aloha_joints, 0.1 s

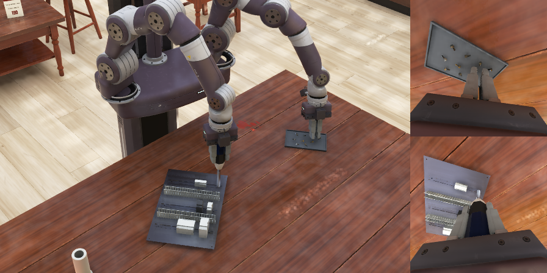R joints -25 20 32 94 0 35 40, 409 -27 145, 0 0 -100, 26 97 0, 33. L joints 40 12 80 57 26 27 -85, 383 404 30, 21 -8 -97, 38 92 0, 10. Torso joints 685. Base. Camera 1397 -709 1218, -65 41 -64, 53 85 1
[0.699, 0.212, 1.398, 0.992, 0.455, 0.477, -1.491, 0.11, -0.433, 0.342, 0.550, 1.638, 0.003, 0.610, 0.693, 0.35, 0.685, 0.000, 0.000, 0.000]

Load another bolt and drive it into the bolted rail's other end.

[0.717, 0.193, 1.437, 0.971, 0.532, 0.479, -1.576, 0.11, -0.437, 0.341, 0.550, 1.639, 0.003, 0.611, 0.696, 0.00, 0.685, 0.000, 0.000, 0.000]
